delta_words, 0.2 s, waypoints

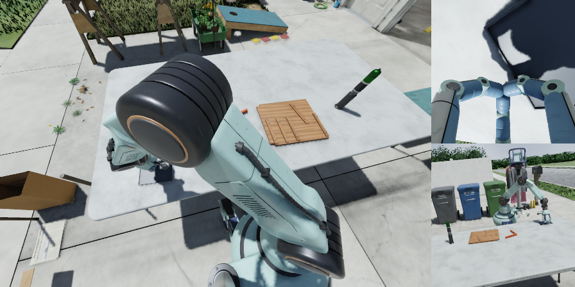R -284 626 253, -6 94 35, -79 17 -59, 0, tips 0 -7 132, 7 3 133, -7 4 132. Base. Head -14 62. Camera 650, 0 88 47, 100 0 0

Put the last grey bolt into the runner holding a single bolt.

R up 2 tipaway 0 open 1t500504498i496498497m504497497 B500500500 E499499
